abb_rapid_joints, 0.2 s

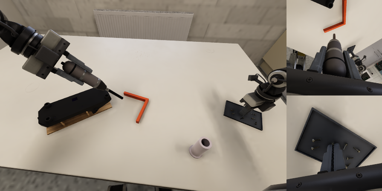R joints 47 82 -70 92 -97 68 2, 364 -484 16, 0 0 -100, 14 -99 0, 2. L joints 77 59 -68 109 -66 73 82, 420 142 240, 0 -63 -77, 59 -63 51, 35. Torso joints 379. Base. Head -6 50. Camera 117 -8 487, 64 -7 -77, -10 -99 0
T_ROB_R: MoveAbsJ [46.7,81.7,-69.7,92.0,-96.9,67.7,2.4], vmax, fine, tool0;
T_ROB_R: g_MoveTo 2.0;
T_ROB_L: MoveAbsJ [77.2,59.2,-68.4,108.6,-66.5,72.7,82.3], vmax, fine, tool0;
T_ROB_L: g_MoveTo 35.0;
Set_torso [378.7];
Set_base [0.0,0.0,0.0];
Set_head [-6.0,50.0];

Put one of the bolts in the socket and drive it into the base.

T_ROB_R: MoveAbsJ [48.0,83.0,-68.2,94.0,-94.5,69.8,-1.2], vmax, fine, tool0;
T_ROB_R: g_MoveTo 0.0;
T_ROB_L: MoveAbsJ [77.2,59.3,-68.3,108.6,-66.3,72.7,82.3], vmax, fine, tool0;
T_ROB_L: g_MoveTo 25.1;
Set_base [-0.1,0.0,0.0];
